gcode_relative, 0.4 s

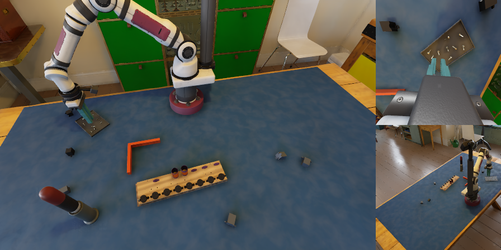R 73 -441 60, -5 -2 -100, -100 5 4, 11. Camera 654 -95 614, -63 9 -77, 18 98 -3

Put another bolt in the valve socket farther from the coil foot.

G91 G1 X-48.5 Y-19.0 Z-10.0 A1.1 B-1.7 C15.5 S10.9
